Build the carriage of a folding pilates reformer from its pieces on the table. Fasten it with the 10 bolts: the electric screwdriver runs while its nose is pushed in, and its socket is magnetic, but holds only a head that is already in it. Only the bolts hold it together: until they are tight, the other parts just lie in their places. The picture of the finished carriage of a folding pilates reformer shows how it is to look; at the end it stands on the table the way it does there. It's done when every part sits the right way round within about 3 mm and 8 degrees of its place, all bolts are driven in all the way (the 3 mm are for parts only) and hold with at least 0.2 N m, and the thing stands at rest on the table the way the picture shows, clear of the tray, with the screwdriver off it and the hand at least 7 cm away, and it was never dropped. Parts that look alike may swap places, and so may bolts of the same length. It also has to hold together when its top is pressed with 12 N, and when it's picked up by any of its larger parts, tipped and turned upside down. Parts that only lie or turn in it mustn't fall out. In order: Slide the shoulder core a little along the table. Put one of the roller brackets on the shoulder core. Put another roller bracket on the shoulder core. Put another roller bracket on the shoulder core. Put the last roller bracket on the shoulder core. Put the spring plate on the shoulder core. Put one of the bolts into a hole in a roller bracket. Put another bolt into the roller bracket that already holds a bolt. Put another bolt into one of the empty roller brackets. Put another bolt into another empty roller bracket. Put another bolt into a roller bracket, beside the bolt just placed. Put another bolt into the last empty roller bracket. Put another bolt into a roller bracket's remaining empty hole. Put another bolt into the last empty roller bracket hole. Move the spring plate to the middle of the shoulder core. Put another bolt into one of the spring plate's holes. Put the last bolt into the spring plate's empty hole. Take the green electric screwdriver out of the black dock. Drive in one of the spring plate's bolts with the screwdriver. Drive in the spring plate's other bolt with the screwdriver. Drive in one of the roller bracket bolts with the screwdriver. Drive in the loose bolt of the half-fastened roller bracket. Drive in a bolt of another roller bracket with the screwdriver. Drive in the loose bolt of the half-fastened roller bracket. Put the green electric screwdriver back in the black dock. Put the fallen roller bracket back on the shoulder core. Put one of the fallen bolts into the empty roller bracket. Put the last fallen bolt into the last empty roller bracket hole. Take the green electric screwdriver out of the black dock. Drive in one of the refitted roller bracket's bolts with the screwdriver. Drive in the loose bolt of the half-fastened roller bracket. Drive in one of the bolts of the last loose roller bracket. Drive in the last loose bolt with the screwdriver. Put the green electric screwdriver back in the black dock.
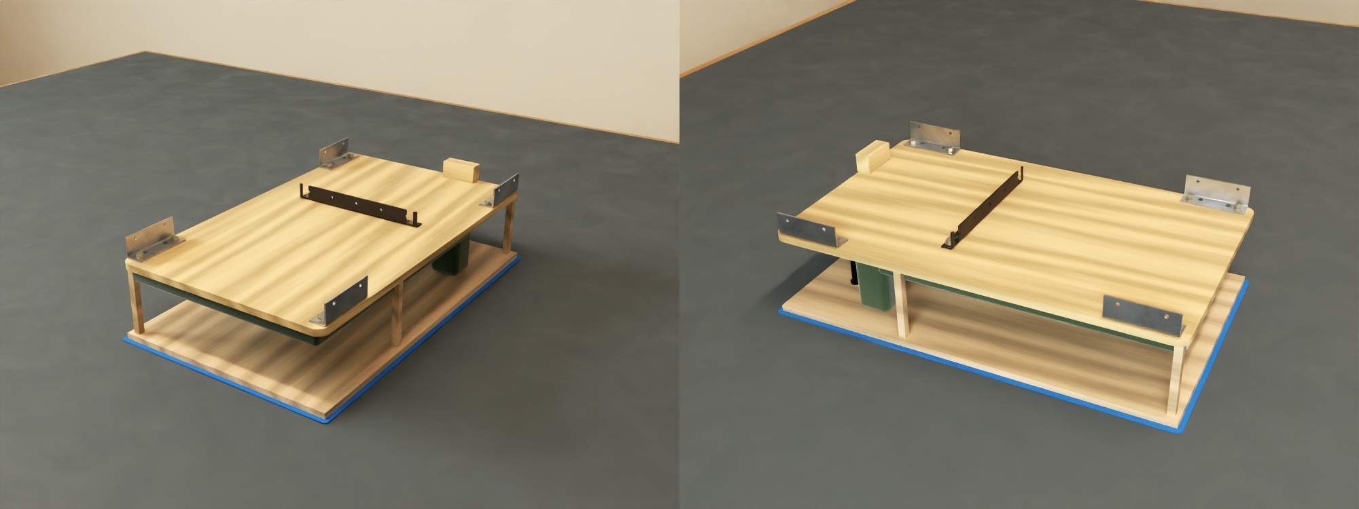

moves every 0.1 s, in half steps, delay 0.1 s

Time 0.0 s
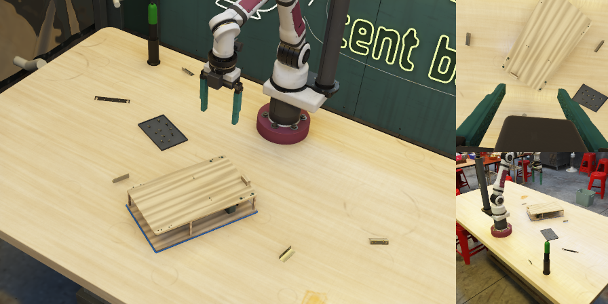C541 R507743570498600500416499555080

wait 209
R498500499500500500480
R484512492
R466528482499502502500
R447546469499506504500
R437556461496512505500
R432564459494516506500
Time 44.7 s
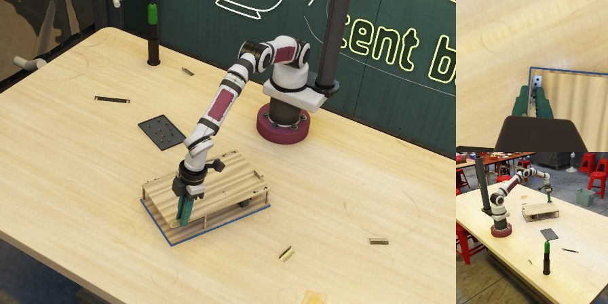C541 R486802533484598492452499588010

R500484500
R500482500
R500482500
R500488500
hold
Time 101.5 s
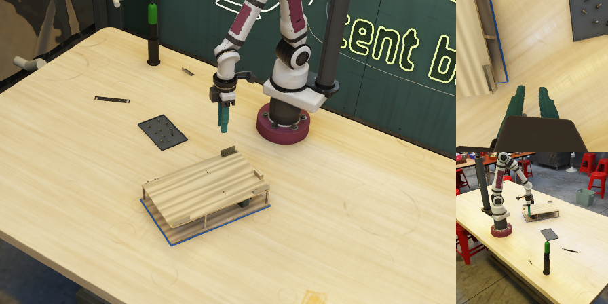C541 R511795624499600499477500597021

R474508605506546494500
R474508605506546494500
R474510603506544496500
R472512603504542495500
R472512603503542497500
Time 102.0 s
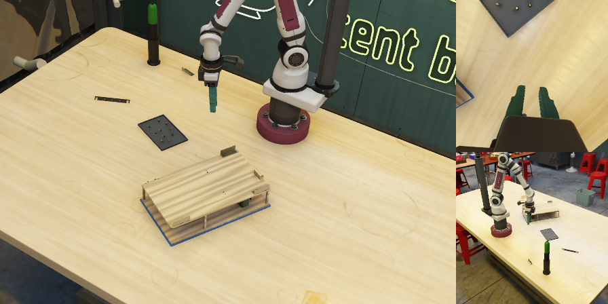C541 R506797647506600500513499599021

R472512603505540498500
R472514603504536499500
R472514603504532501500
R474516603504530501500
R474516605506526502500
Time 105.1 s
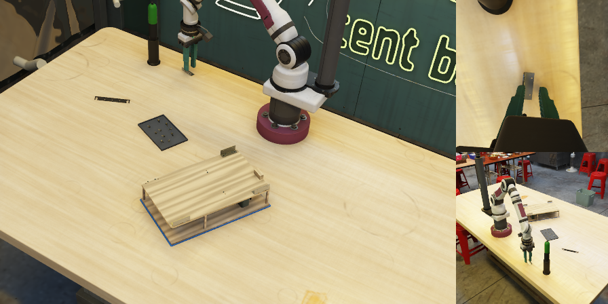C541 R485816728500600502574499567021

R497504497
R495504496
R496506494
R496506494
R496506494
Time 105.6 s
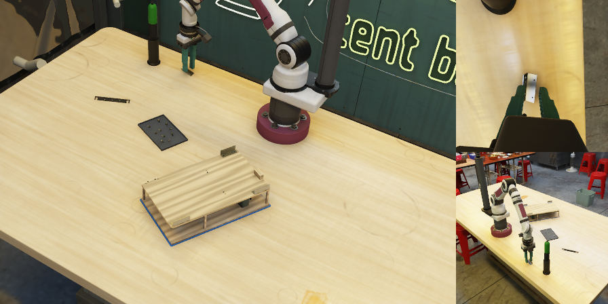C541 R484817727500600502574499567021

R495506496
hold
R500504500
R500504500
R500506500
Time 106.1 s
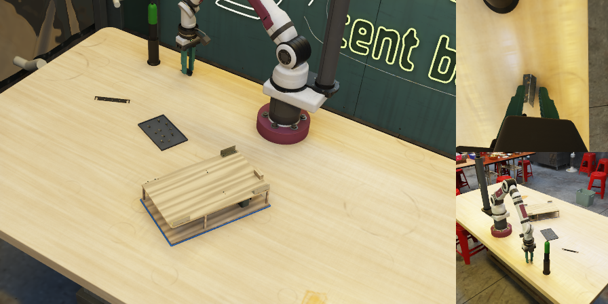C541 R483818726500600502574499567021

R500504500
R500504500
hold
R500500500500500500479
hold
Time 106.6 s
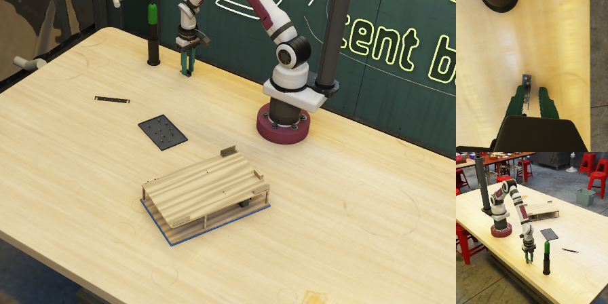C541 R483819726500600502574499567021

hold
hold
hold
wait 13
R500498500
R500494500
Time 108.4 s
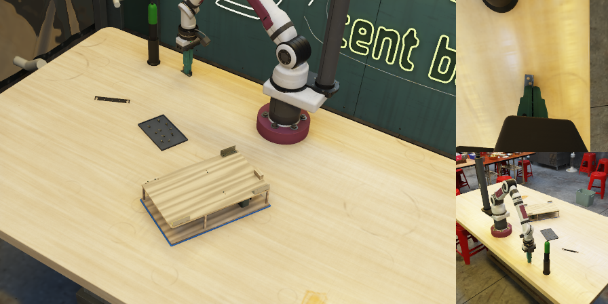C541 R483819726500600502574499567000

R500488500
R501484498
R500482494
R497480478
R494478451498498499500
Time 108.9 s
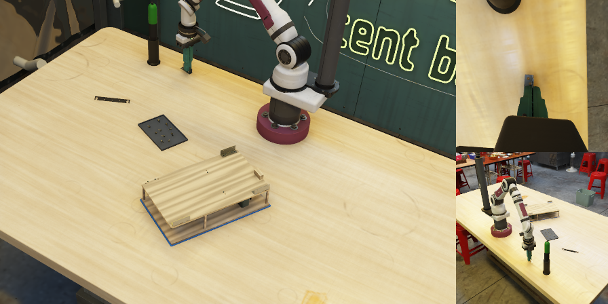C541 R483815725500600502574499567000

R490476425498494499500
R490478407500488500500
R489480399500482500500
R488480396498478499500
R488480396498474499500
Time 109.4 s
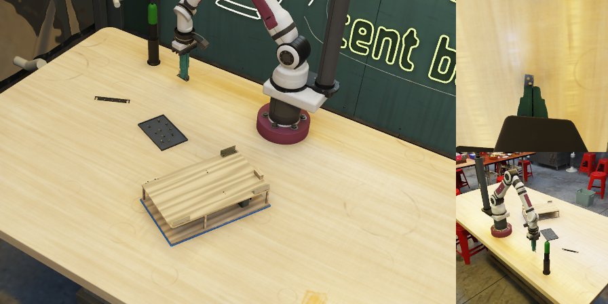C541 R481810704500600503567498574000

R490482395498470499500
R490484395496466499500
R488484394496466499500
R488484394496466499500
R489484392497466501500
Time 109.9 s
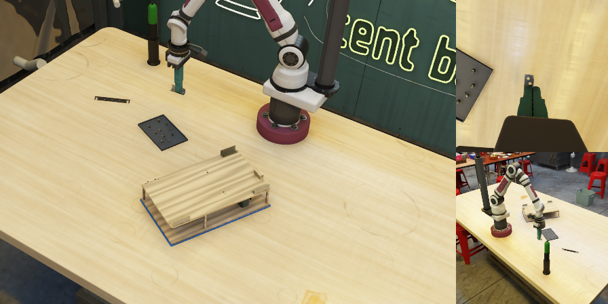C541 R478805680500600503547498588000

R489486392497466501500
R487488392496468499500
R485488391496468499500
R487488392496466499500
R487488394496466501500
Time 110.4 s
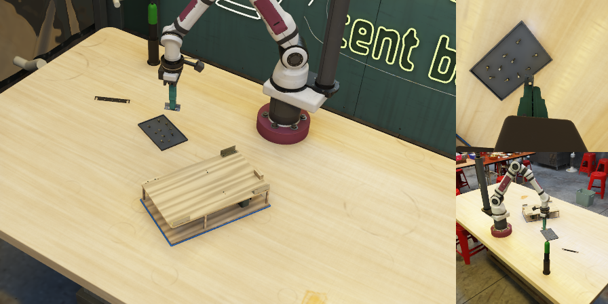C541 R474801650499600503517498599000

R487490394496466501500
R487490394497466501500
R487490392498466499500
R487490392498466499500
R487490394496466501500
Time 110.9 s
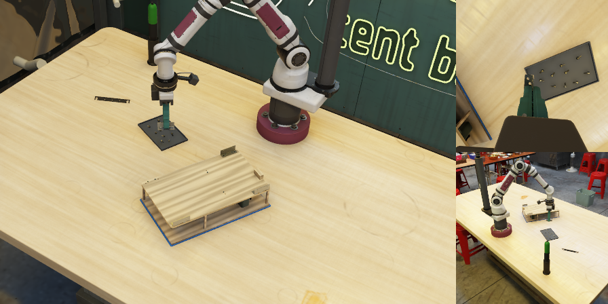C541 R470799623499600502487498599000

R486490395496468501500
R487492394498468499500
R487492392498470499500
R487494392497474501500
R487496394496480501500
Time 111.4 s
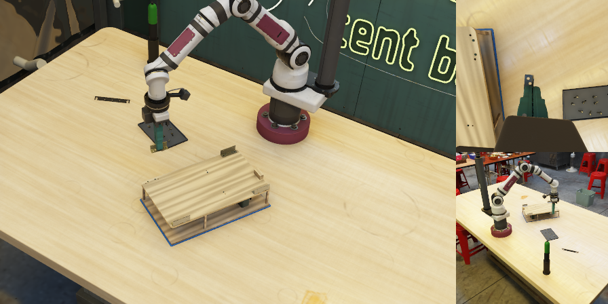C541 R467796599499600502462498593000

R486500395496486501500
R489506405497490501500
R493514430
R496520458
R496520482
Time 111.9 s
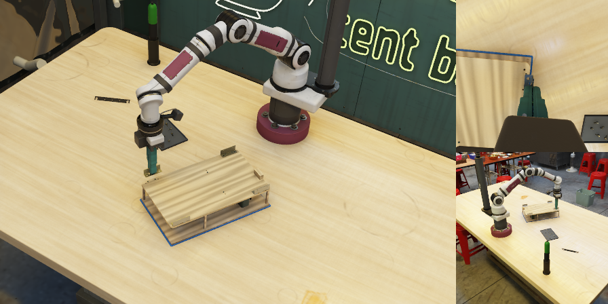C541 R464798574499600502452498588000

R496516492
R499510497
R500506500
R500504500
hold
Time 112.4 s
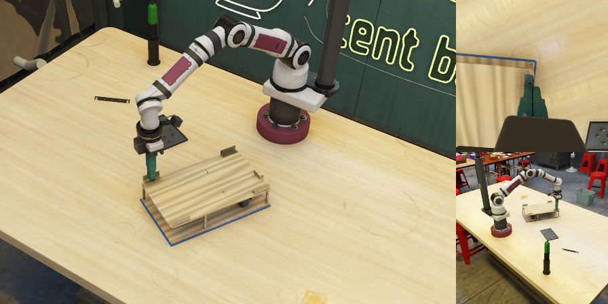C541 R463801573498600501452499587000

R498502499
hold
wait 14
R500502500
R500504500
R500504500
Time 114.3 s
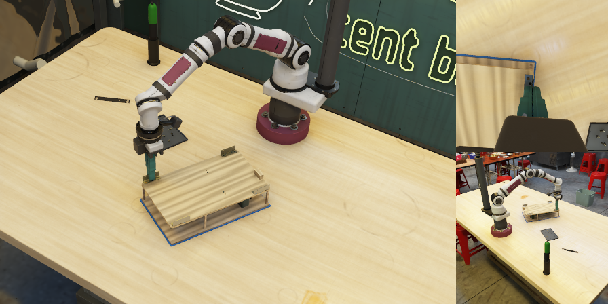C541 R463801573498600500452499588000

R500504500
R500504500
R500504500
hold
hold
hold
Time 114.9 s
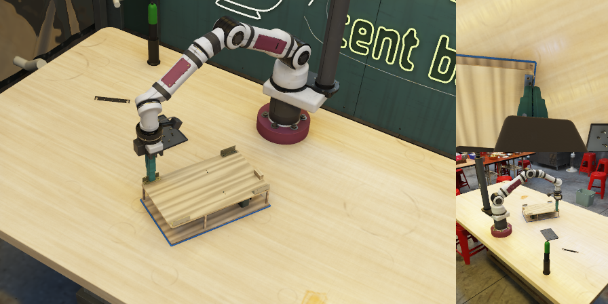C541 R463802572498600500452499588000

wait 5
R500502500500500500514
R500502500500500500510
hold
hold
hold
R500496500
R500492500
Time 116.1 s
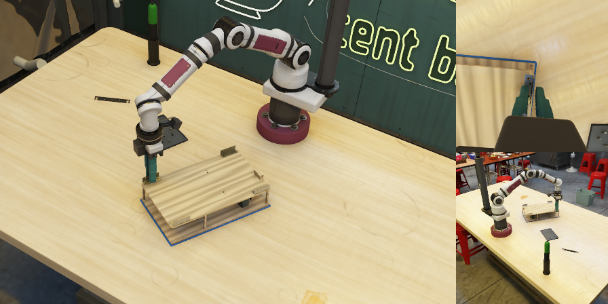C541 R463802572499600500452499588010

R500486500
R500482500
R500480500
R500484500
hold
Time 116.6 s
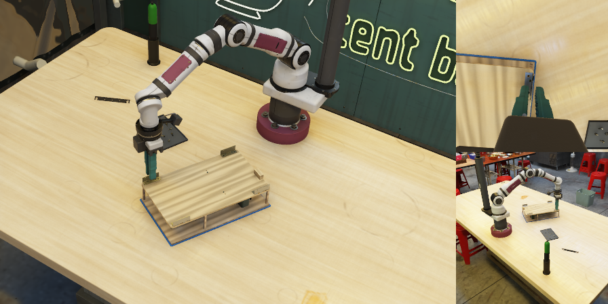C541 R463799572498600500452499588010

hold
hold
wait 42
R499492502
R499484508499502502515
R491480531500512500500
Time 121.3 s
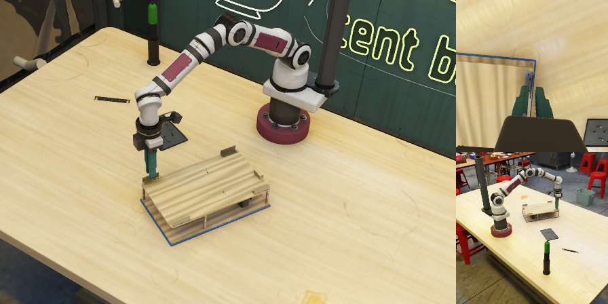C541 R463797573499600500452499588010

R481482559501526498500
R476486581501544496500
R474490586503560497500
R476492581503568497500
R479494571505568498500
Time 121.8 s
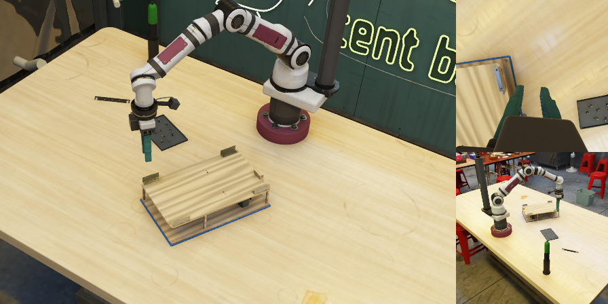C541 R459793587500600501479499598025

R481496565504568499500
R482496564504568499500
R483496562502570501500
R481496559502570501500
R481496559502568501500
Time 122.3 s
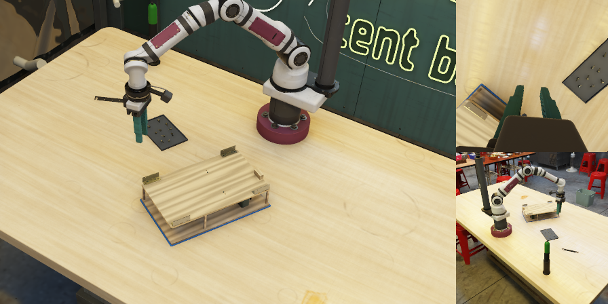C541 R455792604502600502540497592025

R481498559503568499500
R483500560503568499500
R483500560502568501500
R483500560504568501500
R483502560504568501500
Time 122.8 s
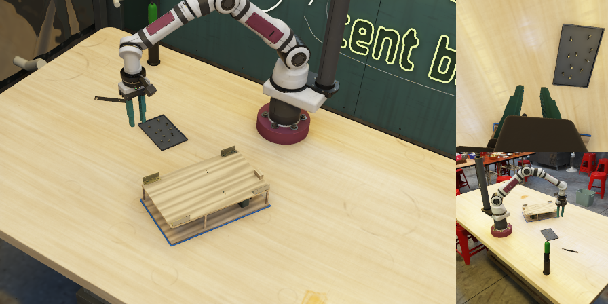C541 R451791618503600501586497551025

R483504560502568501500
R481506559501568503500
R481508559501568503500
R481508559502568501500
R481510559502568501500
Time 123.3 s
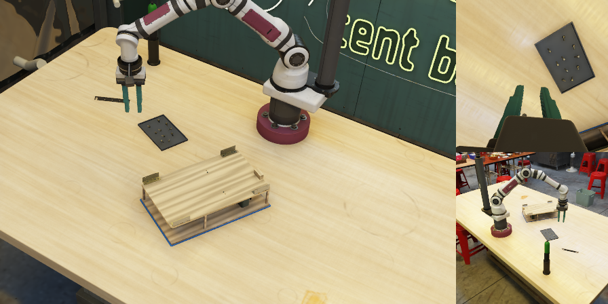C541 R446792633503600501600497491025

R481510559501568503500
R481512559501568503500
R483514560502568501500
R483516560502568501500
R484520558501568503500
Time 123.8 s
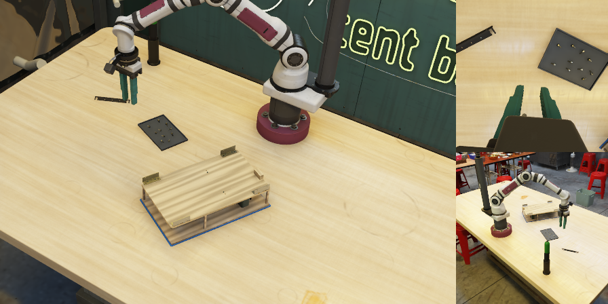C541 R440795648503600499576498435025

R482524557501568503500
R482528557502568501500
R481534561502568501500
R479540567501568503500
R478550569501560503500
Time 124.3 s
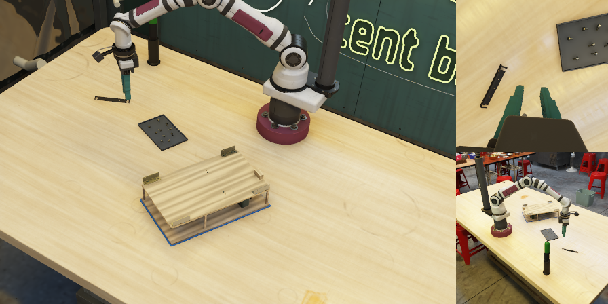C541 R434802664502600499523498403025

R479556567501546503500
R484550552502528501500
R491540531502514501500
R495528513
R498518506
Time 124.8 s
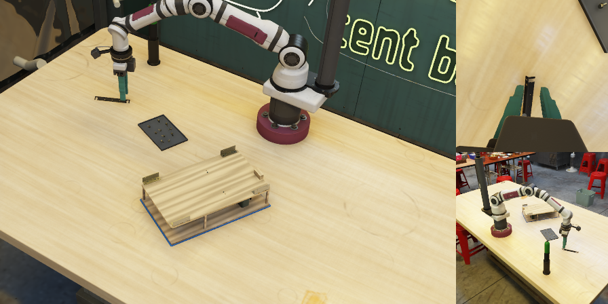C541 R430814678501600499487499401025

R499508502
R500504500500500500500
hold
hold
hold
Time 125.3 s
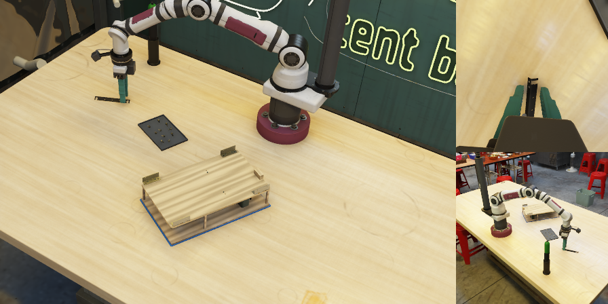C541 R429817679501600499487499401025

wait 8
R498504499
R498508499
R498510499
R498510499
R500508500
R500506500
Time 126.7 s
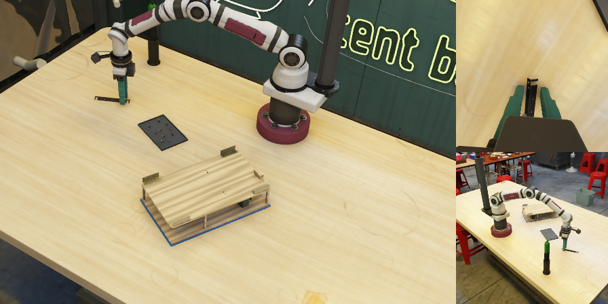C541 R429819679501600499487499401025

hold
R500502500
R500502500500500500475
hold
hold
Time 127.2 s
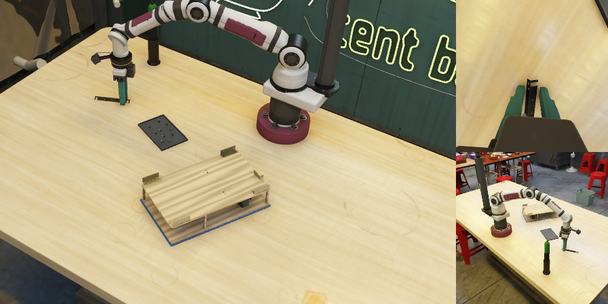C541 R429820679501600499487499401016

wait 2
R500500500
R500496500
R500494500
R500492500
R500490500
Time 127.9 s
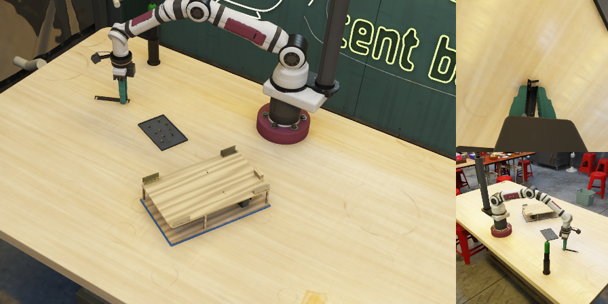C541 R429819679501600499487499401015

R500488500
hold
hold
hold
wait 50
R500498500500498500500
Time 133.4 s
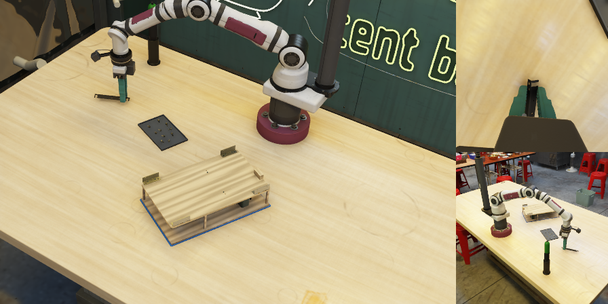C541 R429817679501600499487499401015

R501490498500496500500
R501482490503490499500
R502472471506474496500
R503464455509458493500
R509460439512446489500
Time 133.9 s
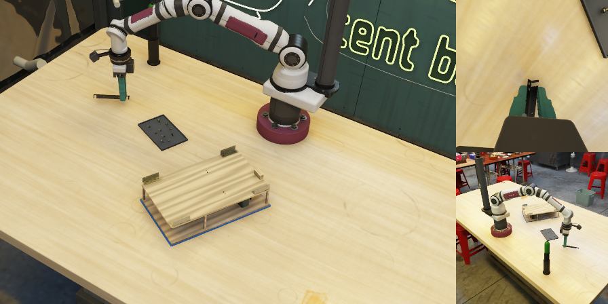C541 R429813674502600502500502400015

R515460433515440488500
R522460431515438486500
R526458433517438483500
R530456432519438481500
R534456434522440480500
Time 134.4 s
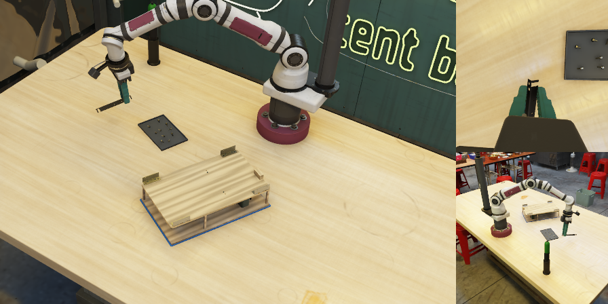C541 R435802657508598520552512416015

R538458435522440480500
R542458436522442478500
R542456436524442479500
R542456436527442478500
R543458437529444478500
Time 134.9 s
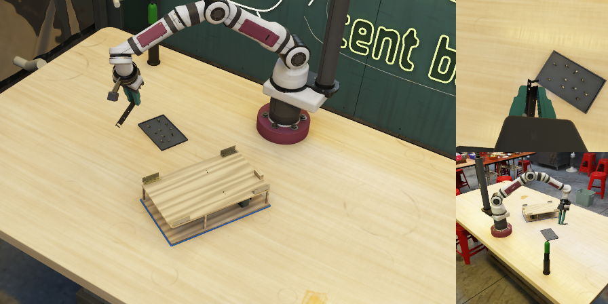C541 R446791640507589544590514458015

R546460436529446478500
R547462434531446477500
R547464432531446477500
R548468430531446477500
R547472427533446480500
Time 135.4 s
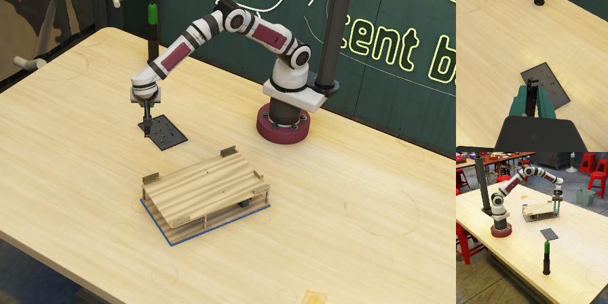C541 R458781623494574567600500509015

R547474426534446480500
R546476425534446480500
R543480426534448480500
R540486427536448483500
R539492427536446483500
